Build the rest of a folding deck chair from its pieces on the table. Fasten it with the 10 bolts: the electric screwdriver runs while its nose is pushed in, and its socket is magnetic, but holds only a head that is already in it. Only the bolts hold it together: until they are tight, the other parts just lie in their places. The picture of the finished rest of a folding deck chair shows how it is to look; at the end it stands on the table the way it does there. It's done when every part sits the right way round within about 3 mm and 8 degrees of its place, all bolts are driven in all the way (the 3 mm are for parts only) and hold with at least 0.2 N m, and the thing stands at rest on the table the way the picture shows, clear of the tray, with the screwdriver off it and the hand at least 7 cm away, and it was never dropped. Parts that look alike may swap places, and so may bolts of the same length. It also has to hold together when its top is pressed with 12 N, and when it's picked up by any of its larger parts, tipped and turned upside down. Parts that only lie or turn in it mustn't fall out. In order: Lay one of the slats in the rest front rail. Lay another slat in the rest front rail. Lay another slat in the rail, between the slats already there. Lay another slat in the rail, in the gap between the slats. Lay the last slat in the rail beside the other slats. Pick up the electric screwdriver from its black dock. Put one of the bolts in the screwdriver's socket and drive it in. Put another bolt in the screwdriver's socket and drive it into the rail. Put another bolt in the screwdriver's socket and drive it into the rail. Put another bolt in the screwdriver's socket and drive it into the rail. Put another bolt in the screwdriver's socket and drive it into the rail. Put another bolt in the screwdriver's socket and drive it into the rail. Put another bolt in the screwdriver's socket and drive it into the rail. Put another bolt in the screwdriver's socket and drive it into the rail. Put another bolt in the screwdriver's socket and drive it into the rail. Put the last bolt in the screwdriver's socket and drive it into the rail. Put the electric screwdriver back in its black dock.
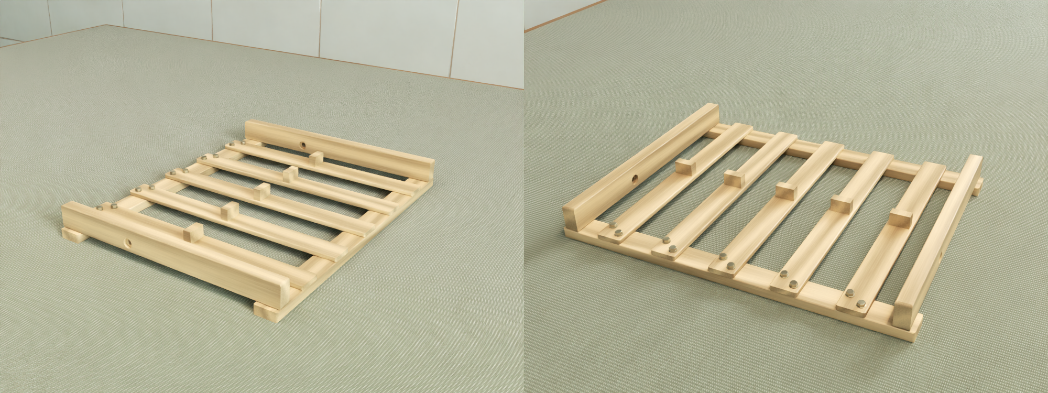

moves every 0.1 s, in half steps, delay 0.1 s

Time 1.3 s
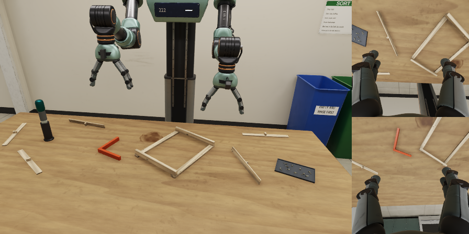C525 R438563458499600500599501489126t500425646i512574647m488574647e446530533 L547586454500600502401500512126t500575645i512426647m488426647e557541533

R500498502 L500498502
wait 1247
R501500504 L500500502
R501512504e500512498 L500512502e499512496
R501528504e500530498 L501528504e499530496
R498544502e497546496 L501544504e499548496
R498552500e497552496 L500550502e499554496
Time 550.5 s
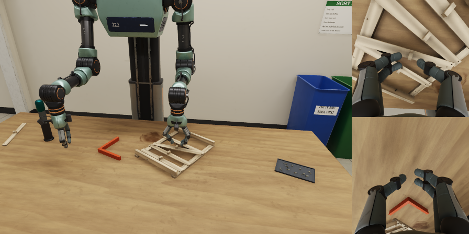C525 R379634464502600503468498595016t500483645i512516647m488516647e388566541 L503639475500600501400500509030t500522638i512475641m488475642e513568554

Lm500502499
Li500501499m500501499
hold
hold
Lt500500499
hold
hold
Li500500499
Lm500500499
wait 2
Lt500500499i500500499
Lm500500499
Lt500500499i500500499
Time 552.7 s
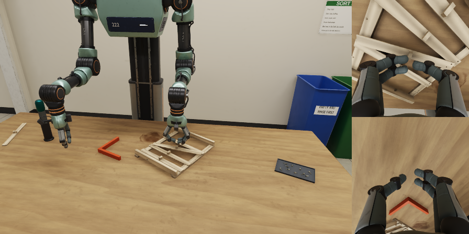C525 R379634464502600503468498595016t500483645i512516647m488516647e388566541 L503639475500600501400500509010t500514629i512487630m488487630e513568554

hold
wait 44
L500502502
L502506502
L502512502
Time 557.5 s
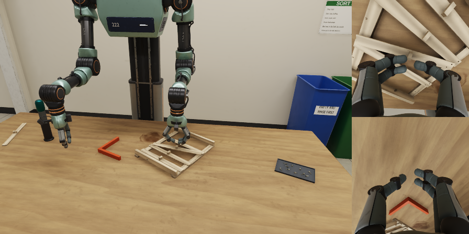C525 R379634464502600503468498595016t500483645i512516647m488516647e388566541 L503640475500600501400500509013t500515629i512486631m488486631e513568554

L500518502500498500500
L501522504
L500520502
L500516502
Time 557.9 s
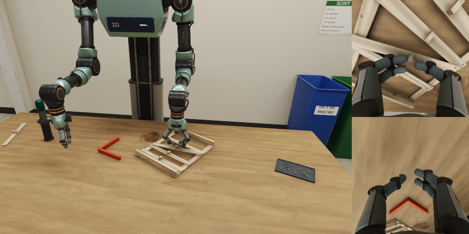C525 R379634464502600503468498595016t500483645i512516647m488516647e388566541 L503643475500600501400499508013t500515629i512486631m488486631e513568553

L500510502
L500506502
hold
hold
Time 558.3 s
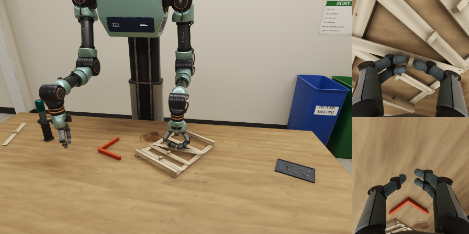C525 R379634464502600503468498595016t500483645i512516647m488516647e388566541 L503646475500600501400500508013t500515629i512486631m488486631e513568553

Lt500496500i500503500m500503500
Lt500494500i500505500m500505500
Li500505500m500505500
Lt500496500i500505500m500505500
Lt500497500i500505500m500505500
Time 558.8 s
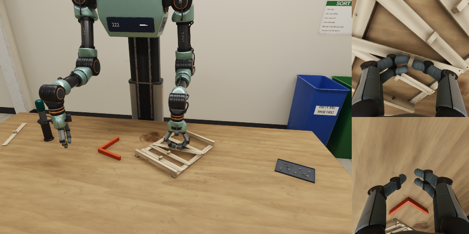C525 R379634464502600503468498595016t500483645i512516647m488516647e388566541 L503646475500600501400500508006t500511630i512489631m488489631e512568552

Lt500496500i500503500m500505500
Lt500499499i500502499m500501499
Lt500497497i500505497m500502498
Lt500496497
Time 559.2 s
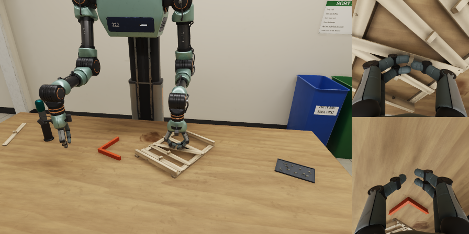C525 R379634464502600503468498595016t500483645i512516647m488516647e388566541 L503646475500600501400500508000t500509630i512490632m488494630e512568553

Lt500496498m500502499
Li500505498
hold
hold
hold
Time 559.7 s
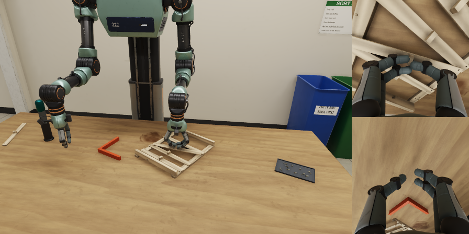C525 R379634464502600503468498595016t500483645i512516647m488516647e388566541 L503646475500600501400500508000t500509629i512491631m488496629e512568553

hold
L500500502
L500496502
L500490502
L500488502
L500488502
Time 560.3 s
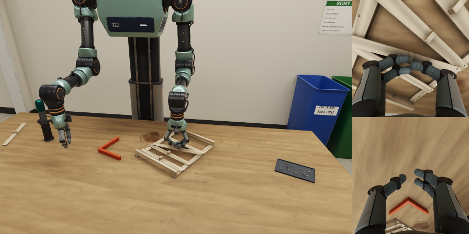C525 R379634464502600503468498595016t500483645i512516647m488516647e388566541 L503644475500600501400500508000t500509629i512491631m488496629e513568553

L500488502
hold
L500494502
L500496502i500501500
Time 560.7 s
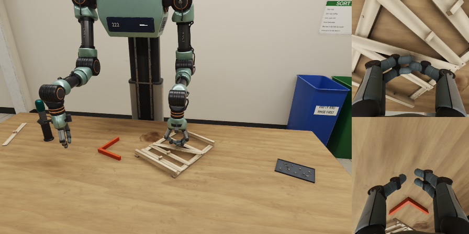C525 R379634464502600503468498595016t500483645i512516647m488516647e388566541 L503643475500600501400500508000t500506628i512495629m488496629e513568553

hold
hold
Lt500499500m500501500
hold
hold
Li500502499
hold
Lt500499499
Li500501500
hold
hold
Lm500501500
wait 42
L500498502500498500500t500499500
L500496502500492500500t500503500i500497500m500496500
L498494500500488500500t500507501i500492500m500491501
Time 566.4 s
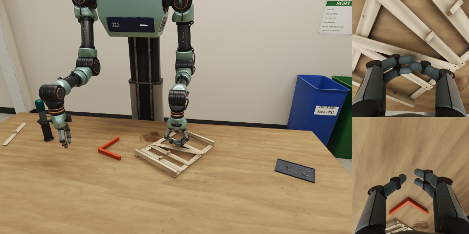C525 R379634464502600503468498595016t500483645i512516647m488516647e388566541 L503642475500600501400500508000t500506628i512496630m488497629e513568553

L498492500500482500500t500509502i500490501m500489501
L498490500500480500500t500507501m500492501
L500492502500482500500
L500494502500488500500
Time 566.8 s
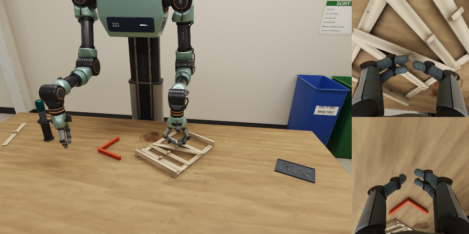C525 R379634464502600503468498595016t500483645i512516647m488516647e388566541 L503641475499600501400499496010t500514630i512487631m488487630e513568553

hold
L500498502500498500500
hold
hold
hold
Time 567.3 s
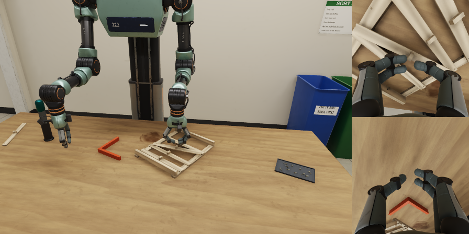C525 R379634464502600503468498595016t500483645i512516647m488516647e388566541 L503640475499600501400499491013t500516629i512486631m488486631e513568553

hold
L500498502
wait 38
L500502502
L500508502
L500516502500498500500
L498522502
L498522502
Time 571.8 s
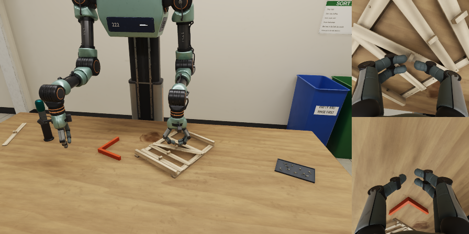C525 R379634464502600503468498595016t500483645i512516647m488516647e388566541 L503642475499600501400499490013t500516629i512486631m488486631e513568553

L500518502
L500510502
hold
hold
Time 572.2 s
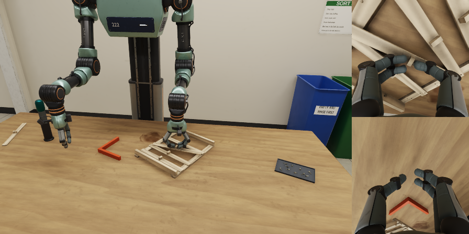C525 R379634464502600503468498595016t500483645i512516647m488516647e388566541 L503646475499600502401499490013t500516629i512486631m488486631e512568552

Lt500496500i500504500m500503500
Lt500495500i500505500m500505500
Lt500495500i500505500m500505500
Lt500496500i500505500m500505500
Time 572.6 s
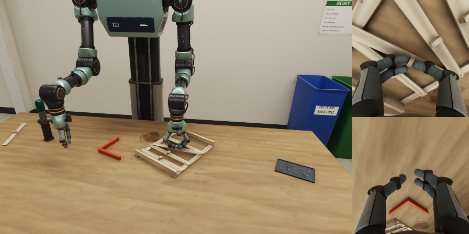C525 R379634464502600503468498595016t500483645i512516647m488516647e388566541 L503646475499600501401499490006t500512629i512489631m488489631e512568552

Lt500497500i500506500m500505500
Lt500497500i500501499m500505500
Lt500499499i500502498m500501499
Lt500496497i500505497m500503498
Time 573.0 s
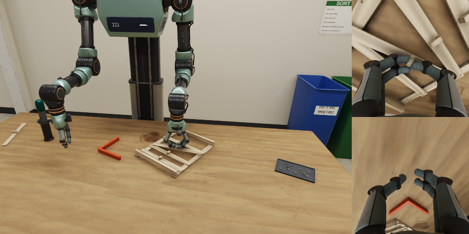C525 R379634464502600503468498595016t500483645i512516647m488516647e388566541 L503646475499600501401499490000t500509630i512492631m488494631e512568552

Lt500494496i500508497m500504497
Lt500493496m500505497
Lm500504498
hold
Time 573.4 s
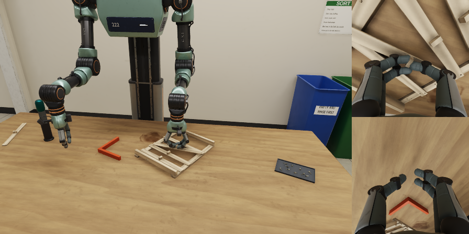C525 R379634464502600503468498595016t500483645i512516647m488516647e388566541 L503646475499600501401499490000t500507628i512493631m488497628e512568552

Li500508496
Lm500501500
Lt500496498
hold
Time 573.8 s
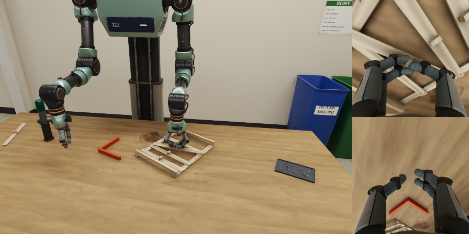C525 R379634464502600503468498595016t500483645i512516647m488516647e388566541 L503646475499600501400499490000t500505627i512493631m488500627e512568552

Lt500495498
hold
Li500509496m500500499
Li500510495
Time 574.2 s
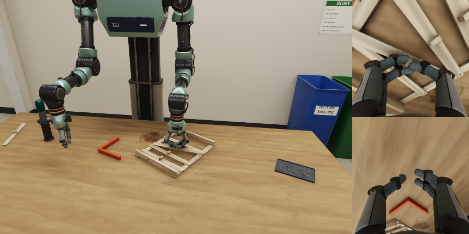C525 R379634464502600503468498595016t500483645i512516647m488516647e388566541 L503646475499600501400499490000t500505627i512492631m488501628e512568552

Lt500495497
hold
Lm500499501
L500498502
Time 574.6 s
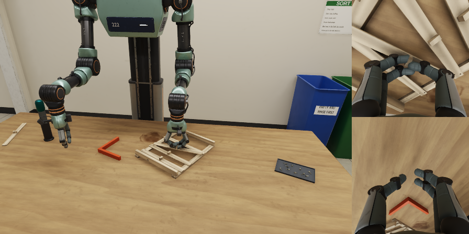C525 R379634464502600503468498595016t500483645i512516647m488516647e388566541 L503646475499600501400499490000t500505628i512493631m488502626e512568552

L500496502m500500501
L500494502
L500492502
L500490502
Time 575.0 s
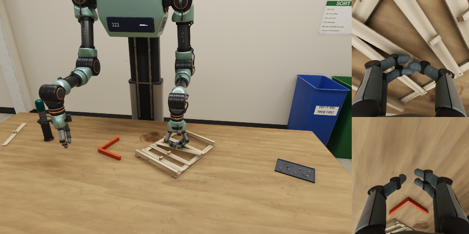C525 R379634464502600503468498595016t500483645i512516647m488516647e388566541 L503646475499600501401499490000t500505628i512493632m488501627e512568552

L500488502
L500486502
L500484502
L500486502
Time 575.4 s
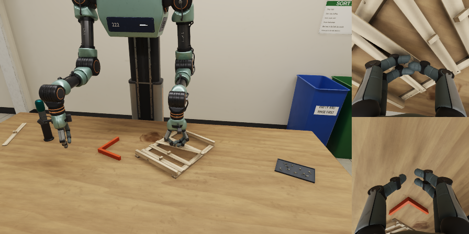C525 R379634464502600503468498595016t500483645i512516647m488516647e388566541 L503644475499600501401499490000t500505628i512494631m488501627e512568553

L500488502i500508496
L500492502
hold
hold
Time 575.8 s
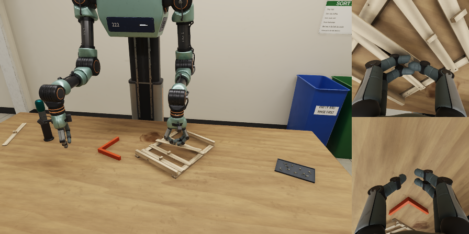C525 R379634464502600503468498595016t500483645i512516647m488516647e388566541 L503642475499600501401499490000t500505628i512494632m488501627e513568553

hold
hold
hold
hold
hold
hold
hold
hold
hold
hold
hold
hold
hold
hold
hold
hold
hold
hold
hold
hold
hold
hold
Lt500494496
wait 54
Li500507497
hold
